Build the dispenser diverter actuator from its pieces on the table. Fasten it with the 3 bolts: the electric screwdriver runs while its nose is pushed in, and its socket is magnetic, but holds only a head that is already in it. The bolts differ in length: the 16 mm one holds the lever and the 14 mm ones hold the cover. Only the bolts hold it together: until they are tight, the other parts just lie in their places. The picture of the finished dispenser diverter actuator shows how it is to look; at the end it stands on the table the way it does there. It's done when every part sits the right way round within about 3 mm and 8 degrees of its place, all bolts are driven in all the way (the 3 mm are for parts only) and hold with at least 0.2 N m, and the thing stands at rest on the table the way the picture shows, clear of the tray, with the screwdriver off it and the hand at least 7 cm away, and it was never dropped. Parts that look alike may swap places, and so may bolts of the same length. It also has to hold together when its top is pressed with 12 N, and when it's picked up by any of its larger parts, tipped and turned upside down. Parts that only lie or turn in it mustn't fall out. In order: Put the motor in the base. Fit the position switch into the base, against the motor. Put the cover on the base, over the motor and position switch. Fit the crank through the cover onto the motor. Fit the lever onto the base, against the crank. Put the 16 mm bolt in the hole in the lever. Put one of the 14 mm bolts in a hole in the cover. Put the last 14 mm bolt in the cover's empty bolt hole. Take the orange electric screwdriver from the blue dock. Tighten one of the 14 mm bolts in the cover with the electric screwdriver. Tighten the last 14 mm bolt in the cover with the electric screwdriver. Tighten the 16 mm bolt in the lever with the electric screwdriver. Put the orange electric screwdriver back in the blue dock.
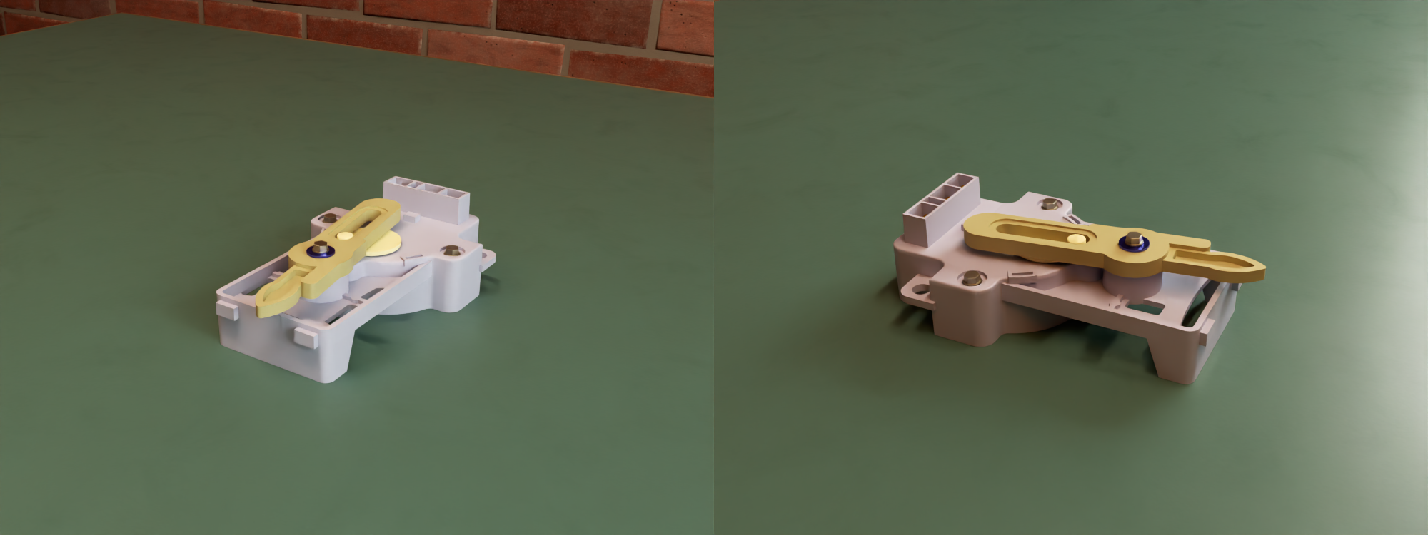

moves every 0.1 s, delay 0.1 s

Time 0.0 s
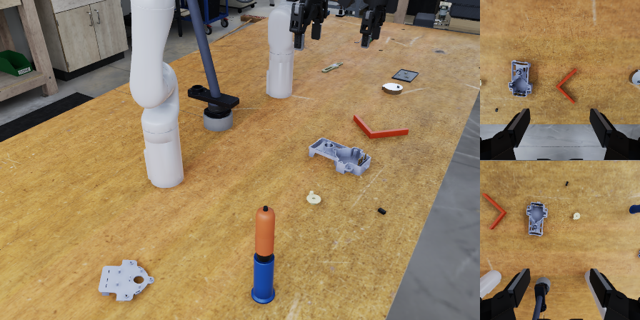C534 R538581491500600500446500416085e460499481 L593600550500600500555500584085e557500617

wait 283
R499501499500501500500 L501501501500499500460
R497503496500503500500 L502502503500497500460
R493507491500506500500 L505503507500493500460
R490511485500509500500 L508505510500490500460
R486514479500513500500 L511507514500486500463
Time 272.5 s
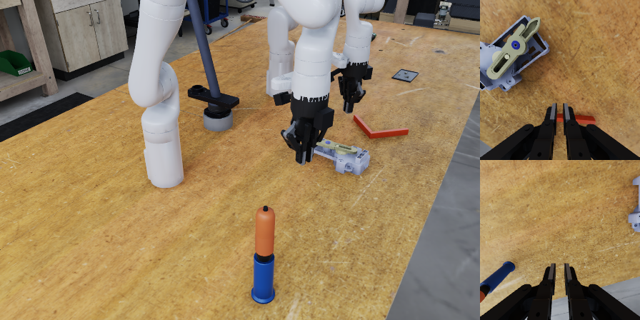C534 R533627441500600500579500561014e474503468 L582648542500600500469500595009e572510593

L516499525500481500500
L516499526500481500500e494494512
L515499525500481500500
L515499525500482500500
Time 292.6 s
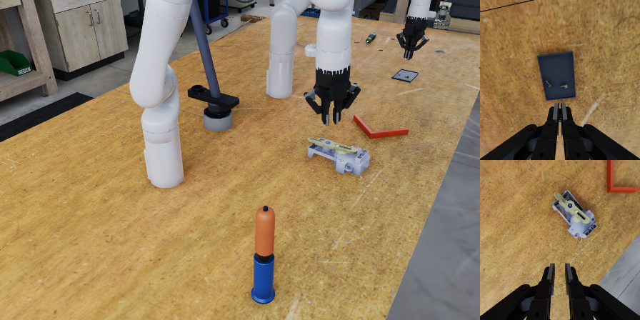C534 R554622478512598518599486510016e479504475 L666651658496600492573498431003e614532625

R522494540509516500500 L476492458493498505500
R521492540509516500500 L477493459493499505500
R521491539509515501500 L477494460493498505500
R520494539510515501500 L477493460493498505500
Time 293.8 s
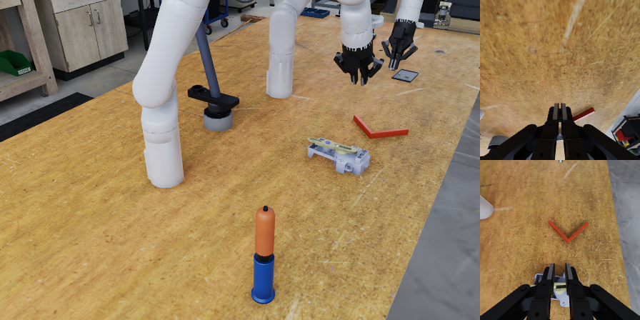C534 R582618524527588540585499447016e493509483 L634641606477590463579495439003e597518613

R504513509 L475493461494498506500
R502511505 L476493459493498505500
R501507502 L476493459493499505500
R500504501 L475493459493499505500
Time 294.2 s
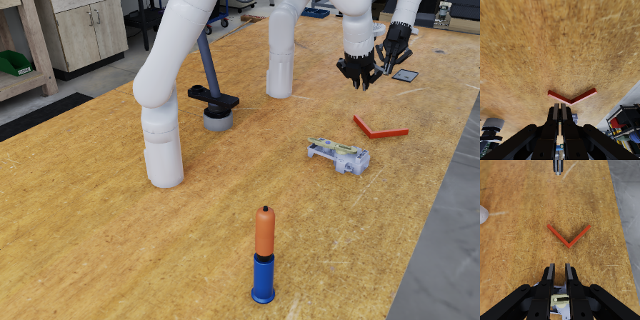C534 R585624528527587541584500446016e498511484 L623639589472585455581496441003e592515610

L476492459494498505500
L474493458494498505500
L473493457493499506500
L475492457493499506500
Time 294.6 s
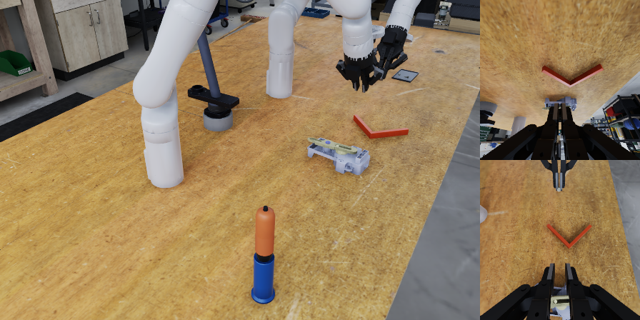C534 R585625529527587542584500446016e499512484 L612636572466578447582497443003e588513606

L477490458493499505500
L475491458494498505500
L476493460494498505500
L478495462494499504500
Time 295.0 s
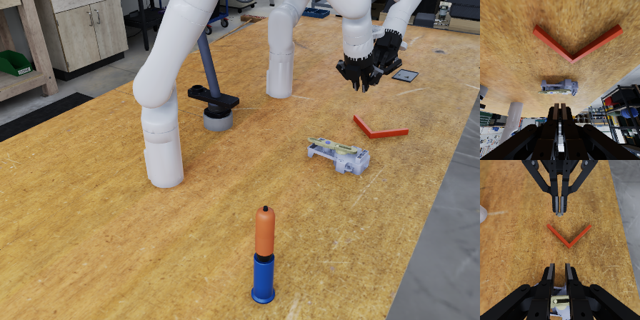C534 R585625529527587542584500446016e498512484 L601632554461570440583499445003e585513603

L482498467495499503500
L484503474497499503500
L489506482
L493506489
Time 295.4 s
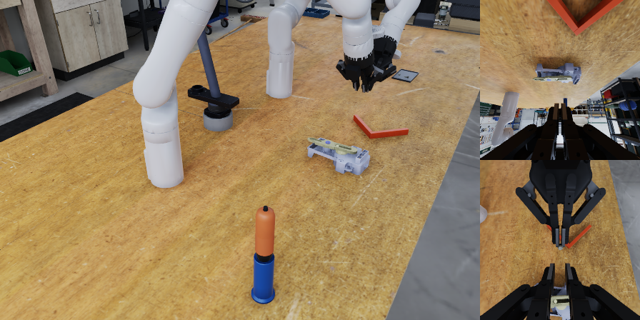C534 R585625529527587542584500446016e498512484 L592631540458564435584500446003e585513599

L497504495
L499503499
L499501500499500500500
hold
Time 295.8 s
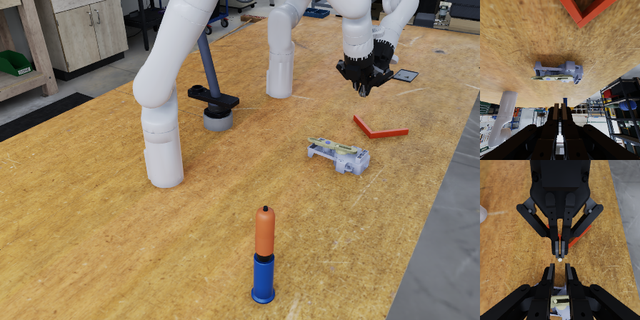C534 R585625529527587542584500446016e498512484 L590633537458563435584500446003e585514597

hold
hold
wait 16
R501502502
R502504503
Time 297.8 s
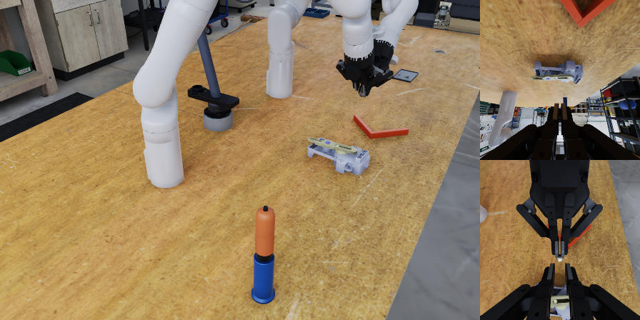C534 R585625529527587542584500446016e498512484 L590633537458563434584500446003e586514598

R503507505
R504508504
R504508505
R503507504
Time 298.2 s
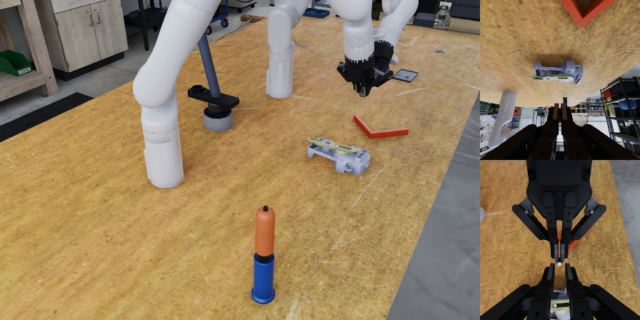C534 R586628530527587542584500446016e501513485 L590633537458563434584500446003e586514598

R502506504500499500500
R501505502
R500503501500500500500
hold
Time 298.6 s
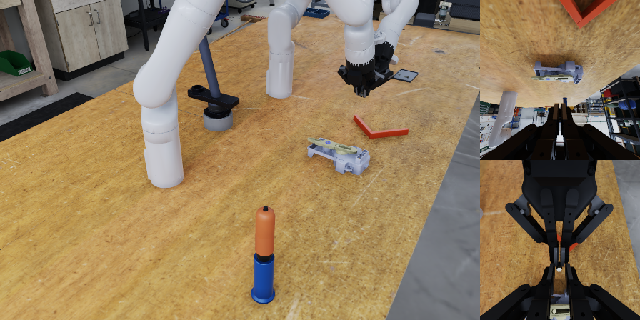C534 R587630532527587542584500447016e503514485 L590633537458563434584500446003e586515598

hold
R500501500500500500484
hold
hold
hold
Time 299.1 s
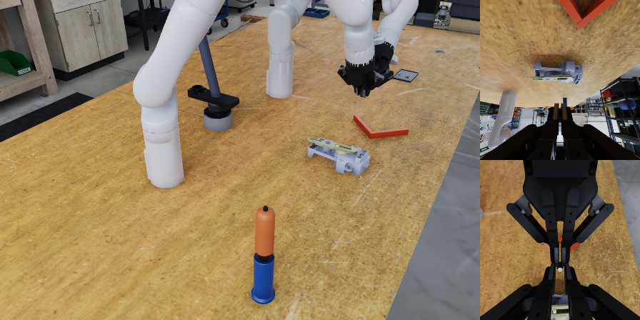C534 R587630532527587542584500446008e503514485 L590633537458563434584500446003e586515598

hold
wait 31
L500499500500500500514
L500499500500500500508
hold
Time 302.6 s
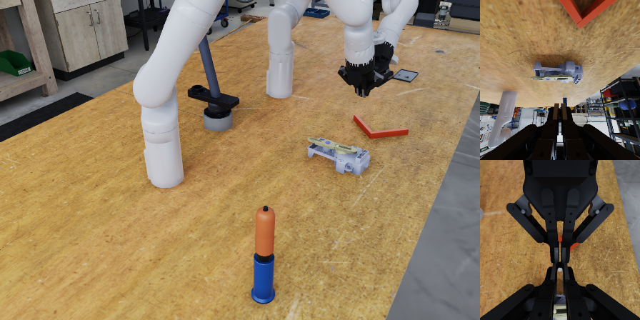C534 R587630532527587542584500446008e503514485 L590633537458563435584500446003e586514598

hold
R501502500
L500501501
L501501503
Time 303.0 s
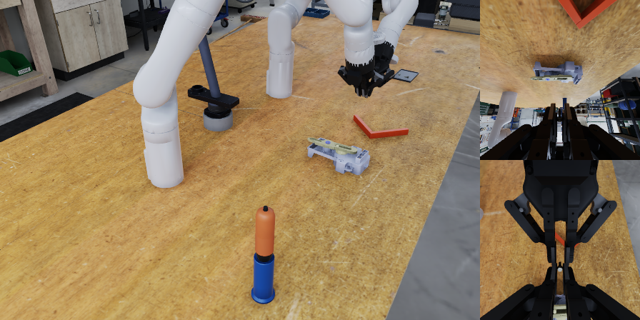C534 R587630532527587542584500446008e503514485 L590633537458563435584500446014e586514598

L504502507
L506502511
R498501498499500501500 L510500515
R494503495497501502500 L511496518
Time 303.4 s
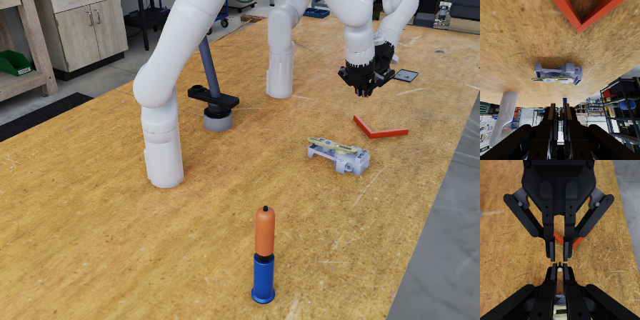C534 R587631532527587542584500446008e503515485 L592634539458563434584500446014e587515599

R488507491494502504500 L515491523501499500500
R482510488492502506500 L516488526503499501495
R477513484489502508500 L519492530506496502500
R474514480486503509500 L520498532508495503500e500499503
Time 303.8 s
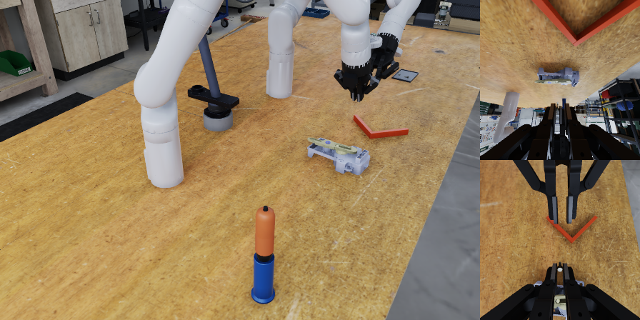C534 R582633528523591535583501444008e502514489 L597630549459564435585501447014e587514603

R472516478485504510500 L524504535510492504500
R472516477485504510500 L526507536512491504500
R473517478486504510500 L526510539513490504500
R475518481487503508500 L525510539513490504500
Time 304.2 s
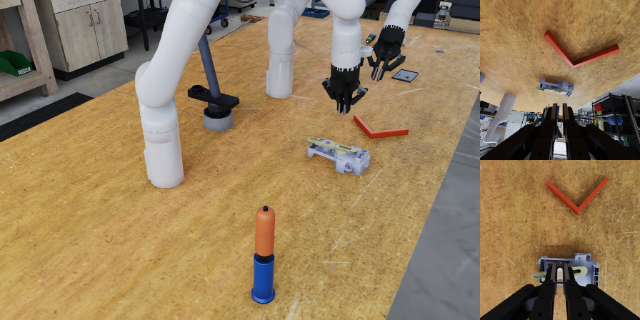C534 R571639520511598516580501440008e500513498 L607631563463571440590512458008e588514605

R481520485489502506500 L526510539513489504500
R487521490492502505500 L527509538513489503500
R493521495 L527509537513489502500
R496520498 L526509537513488502500
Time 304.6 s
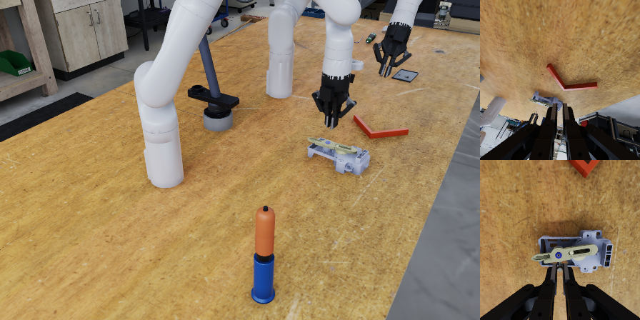C534 R563647513502600501578499437008e502516506 L619635579468580449594523476008e591515605

R499515500499500500500 L526509538513488502500
R500510500 L526509540512488502500
L525509540512487501500
L526510540512487501500
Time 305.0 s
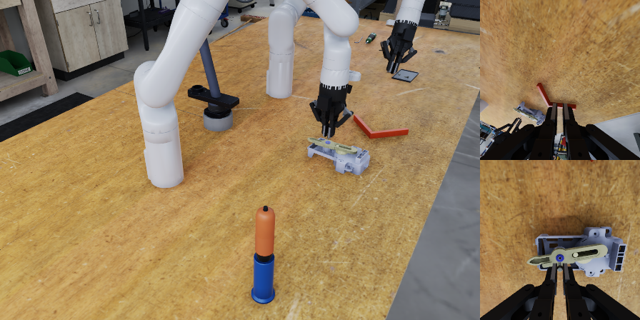C534 R562654513501600499577499437008e505519508 L630638595474587459596528497008e595518605

R501500500 L526508539511487500500
L524509540511487500500
L524507540511486499500
L524508539510486499500
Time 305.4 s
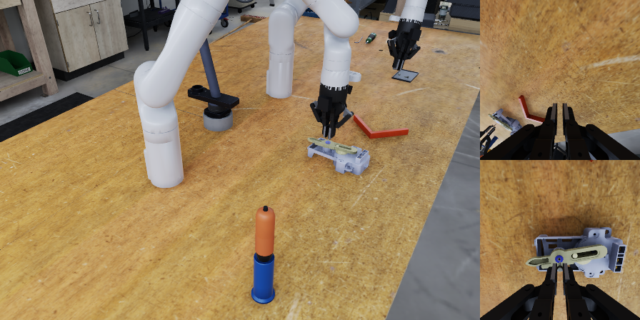C534 R562654513501600499577499437008e506519508 L641642612480593469594527521008e601522606

L526508540510486498500
L526509540510486498500e517516498
L526509539510486498500
L527509539510486498500
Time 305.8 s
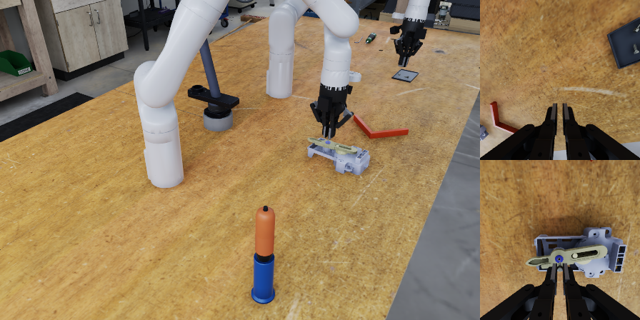C534 R562654513501600499577499437008e506519508 L652646629487597480588520544008e607528606

L527509540509486497500
L526510540509486496500
L524510539508487496500
L523511533507488496500
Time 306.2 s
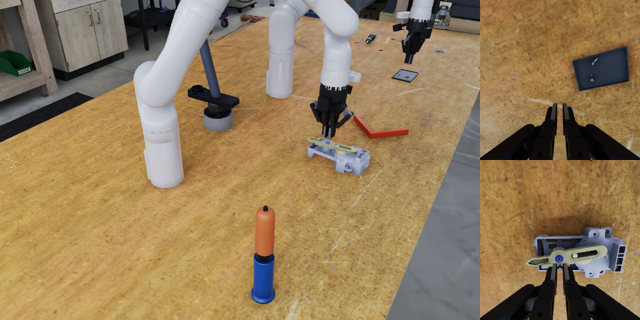C534 R562654513501600499577499437008e506519508 L664650646494599491577510563008e615535607

L518514527506490497500
L514518517505493498500
L508521507503496498500
L503519502
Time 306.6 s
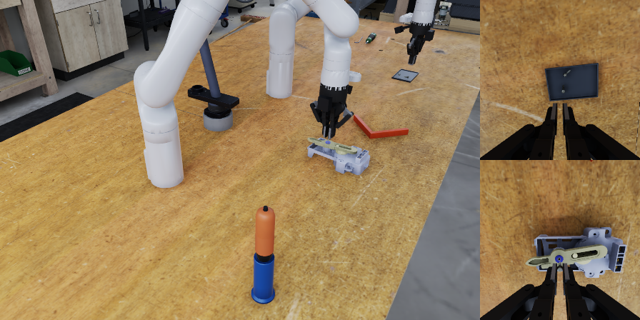C534 R562654513501600499577499437008e506519508 L672656657499600499567502574008e621543609

L500515500
L500510499500500500500
L500504500
L500502500
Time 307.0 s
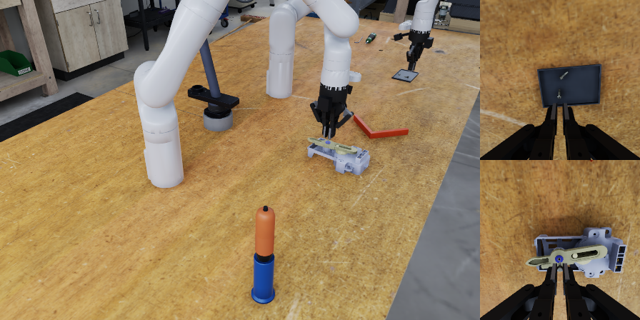C534 R562654513501600499577499437008e506519508 L673662657500600500566500575008e623546609

hold
L500500500
hold
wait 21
R500501500501500500500
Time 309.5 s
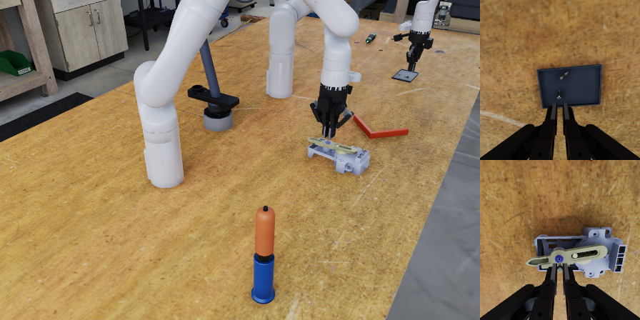C534 R562654513501600499577499437008e506519508 L673663657500600500566500575008e623546609

R500504500502499500500
R499505500
R499505500501500501500
hold
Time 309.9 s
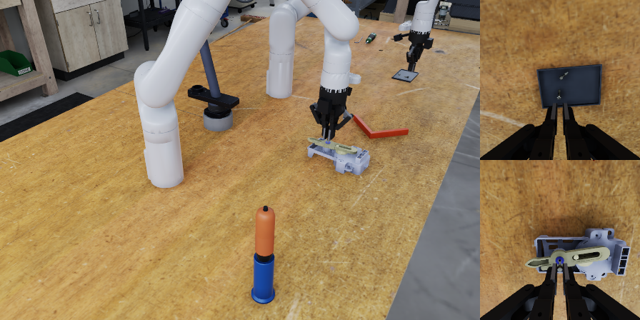C534 R562656513500600501578500437008e507519507 L673663657500600500566500575008e623546609

R501501499
R502500500
R502500501
hold
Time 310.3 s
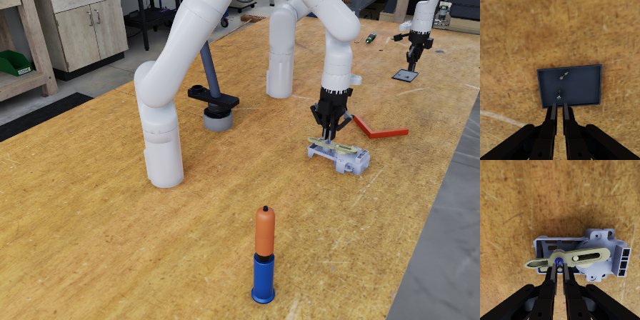C534 R562656513500600501578501437008e508520506 L673663657500600500566500575008e623546609

R499500502
hold
R499499499
R501499498
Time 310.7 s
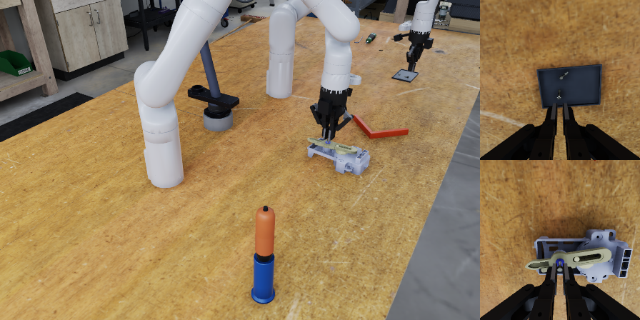C534 R562656513500600501578501437008e508520507 L673663657500600500566500575008e623546609

R502500499
R501501501
R499501502
hold
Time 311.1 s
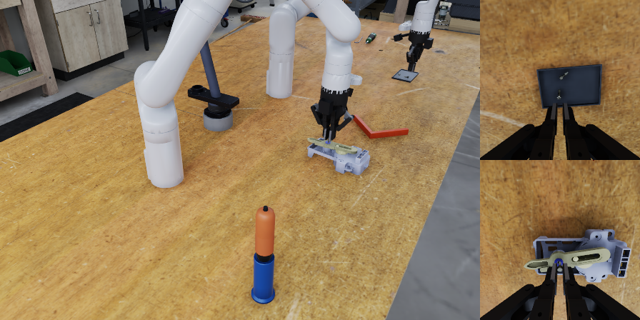C534 R562656513500600501578501437008e508520506 L673663657500600500566500575008e623546609

R499500500
R499501499
R500501499
R501501500
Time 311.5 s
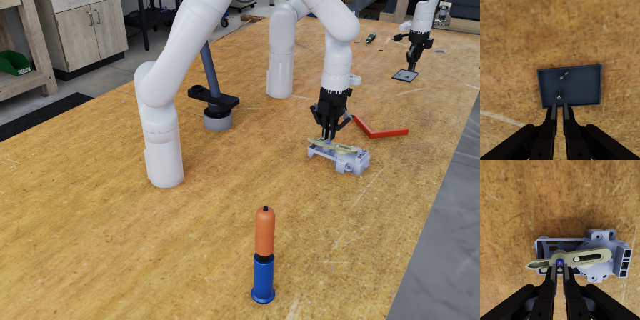C534 R562657513500600501578501437008e508520507 L673663657500600500566500575008e623546609

hold
R500501500
R500501500
hold
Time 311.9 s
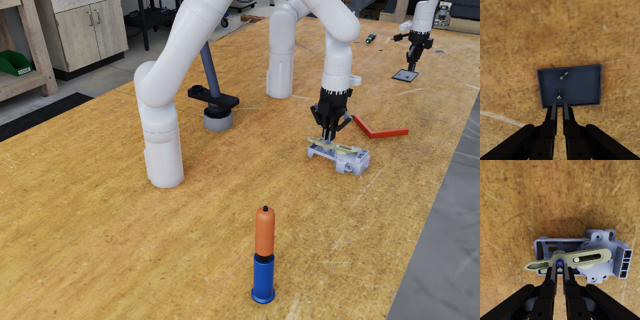C534 R562657513500600501578501437008e508520507 L673663657500600500566500575008e623546609

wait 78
R500502500 L499501501
R500504500 L497503502
R500504500 L494505503
R500503500 L493507504
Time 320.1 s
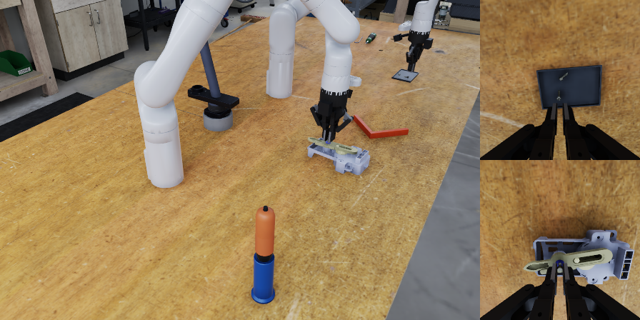C534 R562658513500600501578501437008e508521507 L672663658500600500566500575008e623546609

L493508506500501500500
R500501500500500500514 L494510506
R500500500500500499505 L495511504
L497510502
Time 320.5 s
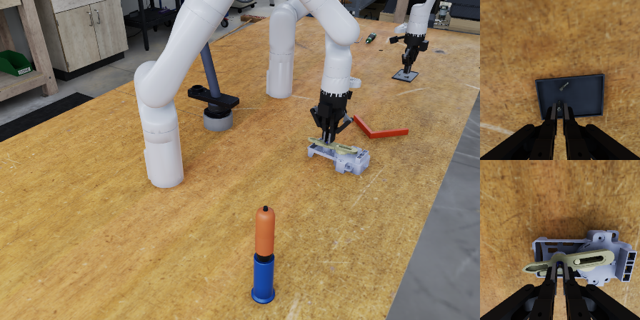C534 R562659513500600501578501437008e509521507 L670666660500600500567500575008e624546611

R500499500500500500500 L499507501
R500497500 L499505501
R501493500 L500504500
R500490499
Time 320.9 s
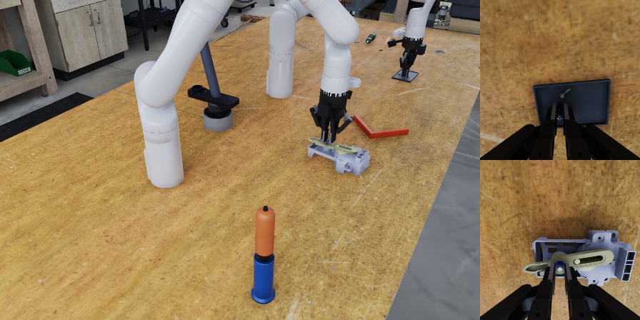C534 R562658513500600501578500437013e508521507 L669670661500600500567500575008e625548611

R501484500
R501479500 L500501500500500500495
R501477500
R500479499
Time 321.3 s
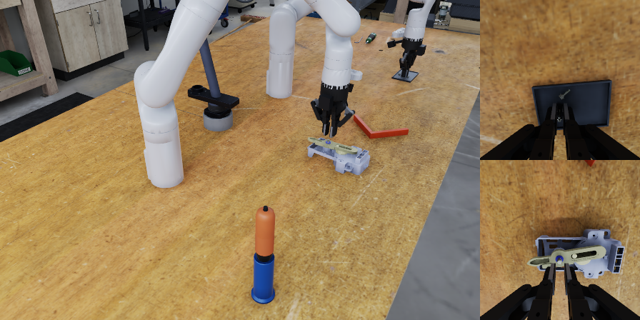C534 R563652513501600501578500437013e505518506 L669670661500600500567500575008e625548611

R499485500 L500501500500500500495
R499490500
R500495500
hold
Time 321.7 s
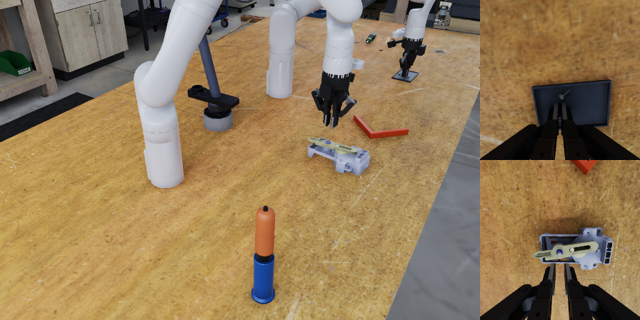C534 R562645513501600501578500437013e501515505 L669670661500600500567500575003e625548611

hold
hold
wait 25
R500499500500500500503 L500500500
R502496502501500499500 L500499500
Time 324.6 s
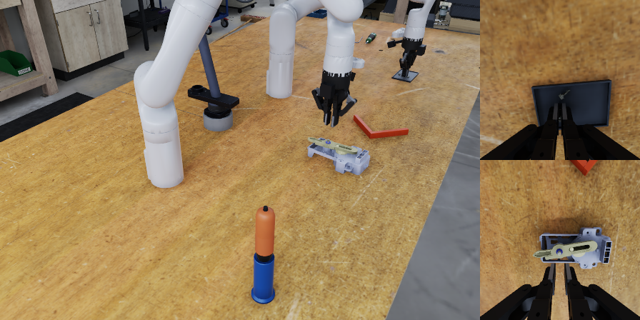C534 R562644513500600501578500437013e501515505 L669670661500600500567500575003e625548611

R505491503503499498500 L500496500
R510484505507498496500 L500490500
R515478507509498494500 L501483500
R519472511512497492500 L500476500
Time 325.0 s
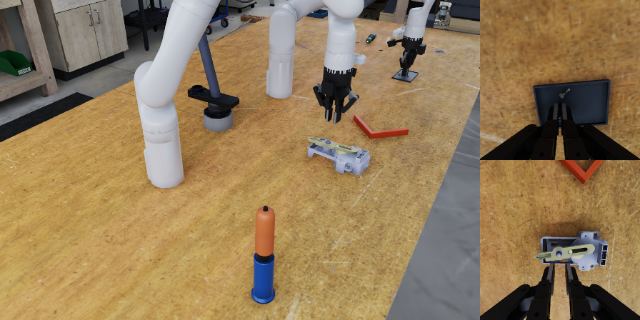C534 R564641514503600506579501438016e499514502 L669669661500600500567500575003e624547611

R520470514514497491500 L498471498
R522467513515497490500 L496468493499502500500
R521467514514496490500 L493471487498504501500
R522471513513497490500 L488478480496507503500
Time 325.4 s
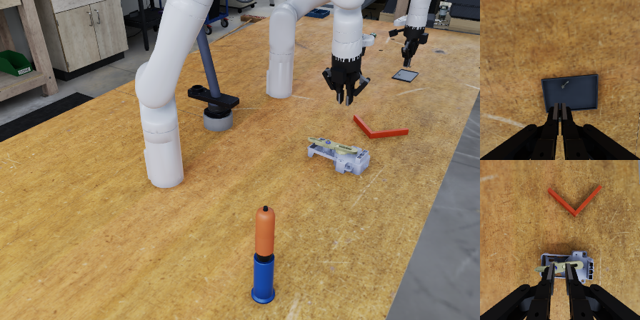C534 R573629519516596524581502442016e494510493 L668657660500600500567500574003e619540610

R521478514512498491500 L483484473495510503500e487486493
R517491514509498494500 L477490465493512504500
R513502512506499496500e510505490 L476492460492513503500
R508511511 L476494459492513503500
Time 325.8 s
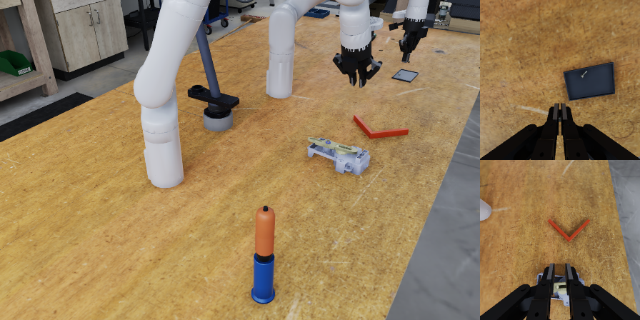C534 R582619525526588539584500445016e493509487 L661649649496600493577508564003e613533607

R506513509501500499500 L476494458492513503500
R503512508 L474494458492513503500
R501508503 L474494458491513503500
R501503501 L475493458491513502500
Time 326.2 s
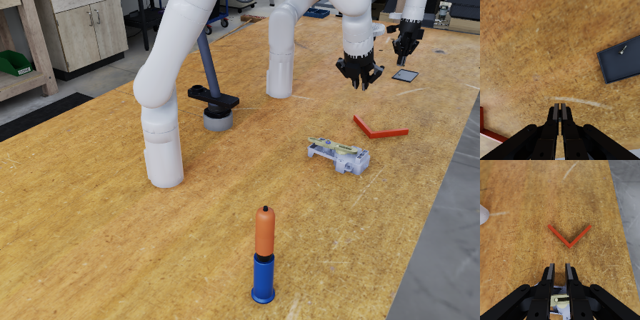C534 R584624529527587542584500446016e498511486 L650647631489598483587517547003e605527605

R500502500 L475493458490513502500
L476492459490513501500
L477493459490513501500
L478491459490513500500
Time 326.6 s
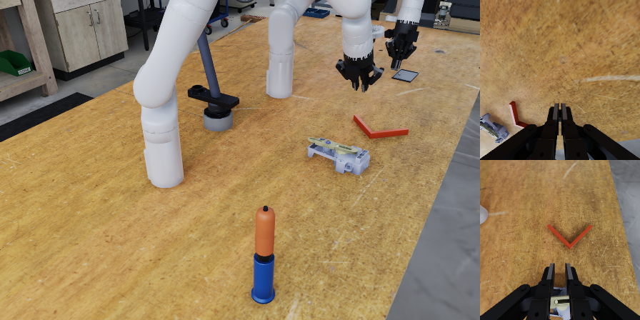C534 R585625529527587542584500446016e498512486 L639644614483595472593525526003e599521604

L478491459490513500500
L477490459490512500500
L475492458490512500500
L475492459489512499500
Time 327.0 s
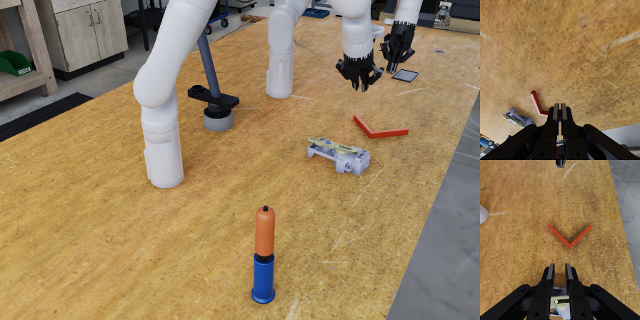C534 R585625529527587542584500446016e498512486 L629640597476590463596527504003e593517603

L476492459489512499500
L476491460489511499500e491495496
L476491462488511498500
L475491462488511497500
